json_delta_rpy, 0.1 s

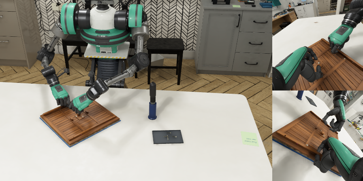R 464 -165 16, 3 6 -100, 71 71 6, 0, tips 17 34 106, 19 55 108, 6 45 63, -10 43 56, -22 42 51. L 546 -63 66, -39 -20 -90, -49 87 3, 12, tips 17 -28 107, 18 -66 108, 6 -44 74, -10 -40 66, -21 -39 60. Base. Camera 1858 357 1027, -84 -7 -53, -9 100 0

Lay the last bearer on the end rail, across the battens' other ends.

{"right": {"position": {"x": 0.5, "y": 0.4, "z": 1.4}}}
